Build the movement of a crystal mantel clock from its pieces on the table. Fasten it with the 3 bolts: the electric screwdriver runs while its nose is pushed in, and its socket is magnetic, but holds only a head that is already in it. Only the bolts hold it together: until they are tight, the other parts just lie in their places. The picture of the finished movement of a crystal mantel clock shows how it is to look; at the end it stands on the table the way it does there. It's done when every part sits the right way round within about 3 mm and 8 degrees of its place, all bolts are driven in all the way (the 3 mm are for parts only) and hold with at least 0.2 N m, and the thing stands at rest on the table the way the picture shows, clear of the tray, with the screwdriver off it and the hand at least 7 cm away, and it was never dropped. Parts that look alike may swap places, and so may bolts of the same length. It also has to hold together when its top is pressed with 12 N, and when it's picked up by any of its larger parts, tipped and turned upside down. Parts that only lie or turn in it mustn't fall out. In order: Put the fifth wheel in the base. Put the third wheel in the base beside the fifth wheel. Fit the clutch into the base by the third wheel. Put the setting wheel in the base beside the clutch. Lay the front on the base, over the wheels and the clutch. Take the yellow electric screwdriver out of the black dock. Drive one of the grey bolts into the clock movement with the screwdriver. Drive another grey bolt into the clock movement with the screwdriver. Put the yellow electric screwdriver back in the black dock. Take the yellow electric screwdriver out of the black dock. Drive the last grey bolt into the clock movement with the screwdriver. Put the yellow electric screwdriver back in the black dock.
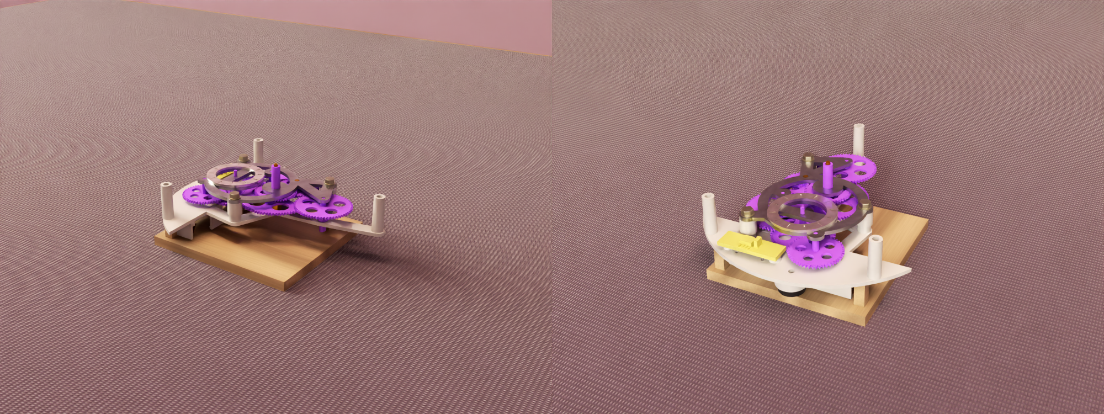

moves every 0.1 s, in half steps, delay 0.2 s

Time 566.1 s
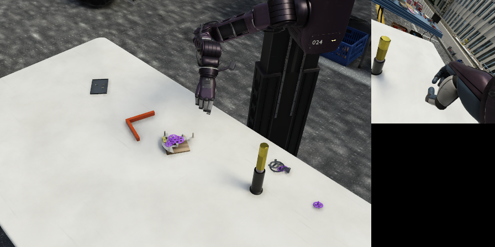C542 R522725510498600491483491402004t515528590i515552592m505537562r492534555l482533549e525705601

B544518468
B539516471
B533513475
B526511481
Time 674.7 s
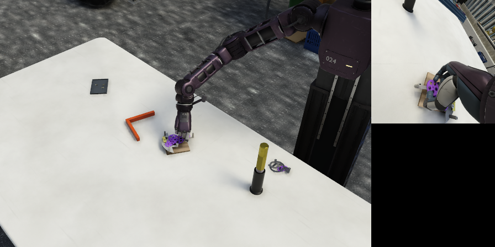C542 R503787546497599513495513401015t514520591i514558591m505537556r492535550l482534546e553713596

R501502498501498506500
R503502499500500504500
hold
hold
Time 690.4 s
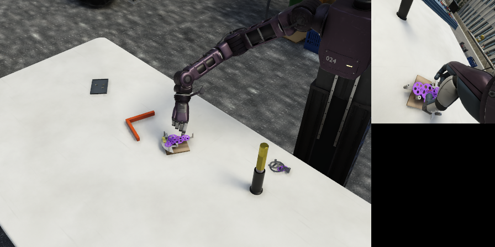C542 R500777545493600504496503400024t514514591i513564591m505537562r492534555l482533550e555712601

R522464480500496500500t500501500i500499500
R529452473498494499500
R533440466498494499500
R538428462498494499500t500504499i501496499m500500499r500500499l500500499
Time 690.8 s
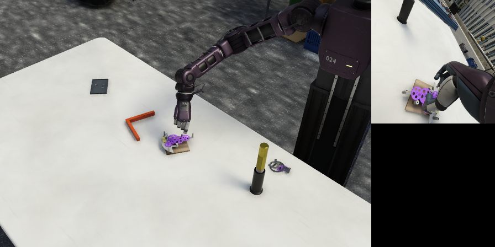C542 R503772543493600503497503400023t514515591i513564591m505537562r492534555l482533550e555711602

R545418458498492499500t500508498i501493498m500500497r500500497l500500498
R550416453498492499500t501512497i502489496
R554414451497490498500t500499500i500501501m500500501r500500501l500500501
R553414453497490498500i499505502r500500502
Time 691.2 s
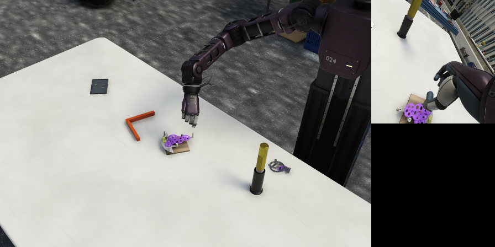C542 R510758535493600502502502400015t514520589i514558590m505537561r492534554l482533548e553705606

R553412453498490496500t500494502i499506503
R553410453498492496500t500498501r500500501
R557412453497490498500i500499500
R566422454497488498500t500504499i501495498m500500499r500500499l500500499
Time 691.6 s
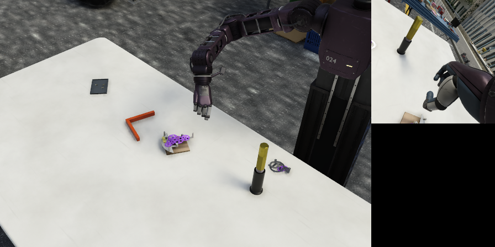C542 R521741526494600500508501400018t514518590i514561591m505537562r492534555l482533550e550699607

R578438454497486498500t500508498i501491497m500500497r500500497l500500498e479484480
R591458456498484496500t501513496i502487495l501500498e480488478
R599478458498484496500i501490497m500500497r500500498l501500498e484496476
R603494460496484495500t500497502i499505503m500500503r500500502l500500502
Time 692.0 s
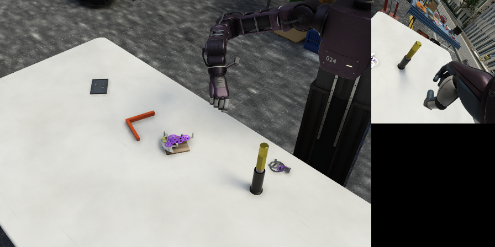C542 R534726517495600498517499401010t514523589i515555589m505537560r492534553l482533548e545696603

R606508462496482495500t500494502i499507504m500499503r500500502l500500501e498530466
R604526468496482495500t500493503
R599544477496484495500i500500501m500500501r500500501l500500501
R587566488496486495500t500502500i500496499m500501499l500499500
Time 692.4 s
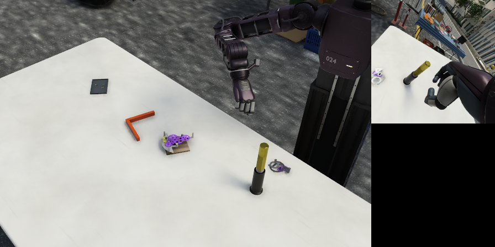C542 R554726510498600496528496404008t515525589i515555591m505536562r492534554l482533549e543698597

R577580501497486498500t500506498i501492497m500500498r500500498l500500498
R568590507498488499500t501510496i502489495m500500497
R565590510498488499500t501506498i501494498m500500497l501500498
R559586508499490497500t500497502i499505503m500500502r500500502l500500501
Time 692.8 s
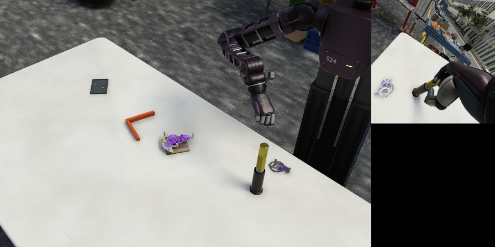C542 R571739508500600493537494407004t515527589i515550589m505536561r492534554l482533548e548708594

R554580508499490497500t499495503m500500502r500500502
R547572504498492499500
R543564503498492499500i500502501m500501501r500500501l500500502
R538556503498494499500
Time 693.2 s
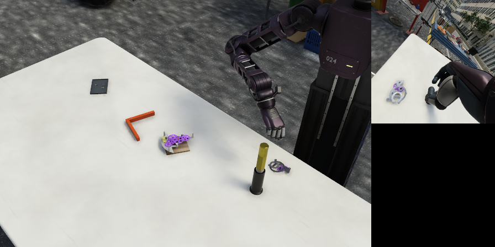C542 R582756509503600493543492410004t515527590i515552591m505536561r492534554l482533548e556716597

R533548504498494499500t500501500i500499500m500500501
R528542504498496499500
R522534502500496500500
R513518501
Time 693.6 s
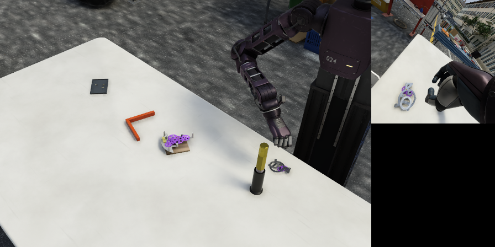C542 R589767510503600491547491412005t514527590i515552592m505537562r492534555l482533550e562721597

hold
hold
hold
hold
hold
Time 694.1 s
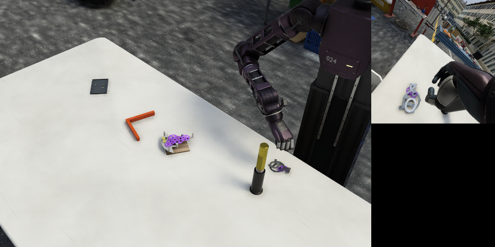C542 R591770511504600491548491413004t515527590i515552592m506536562r492534555l482533550e564723597

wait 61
R500508496499500497500
R497520489499498494500
R496534483498496492500t500499500
R493544481499496490500
R493548481499498490500
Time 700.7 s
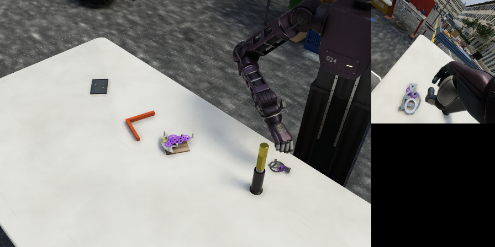C542 R591773509506599491549489413004t515527590i515552592m506536562r492534555l482533550e564723597

R494546487500498493500
R496540491
R498534496
R501530498
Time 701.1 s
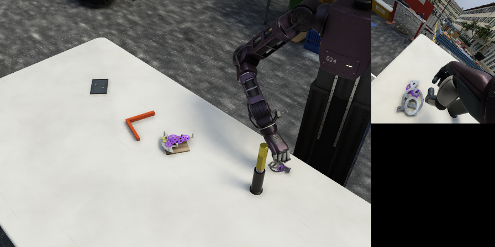C542 R589782506512599491549486414005t514527590i515552592m506536562r492534555l482533550e564725593

R502526501
R500516500
R500506500
R501502498
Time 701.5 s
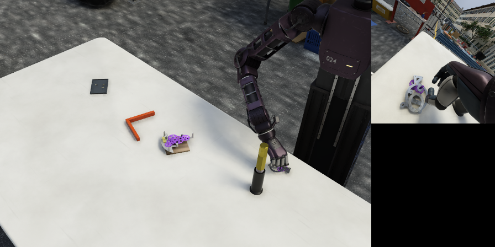C542 R589787506512599491550486414005t514526590i515552592m506536562r492534555l482533550e565726591

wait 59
R503500499
R508508503
R516520505501502498500
R517526506
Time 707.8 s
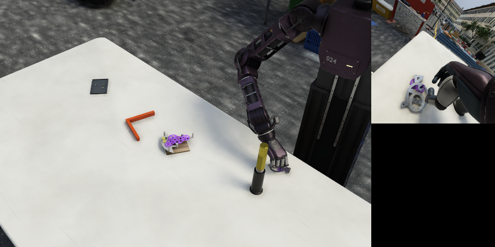C542 R589788506512599491549486414005t514526590i515552592m506536562r492534555l482533550e565727591

R514526504
R509522501
R506518499
hold
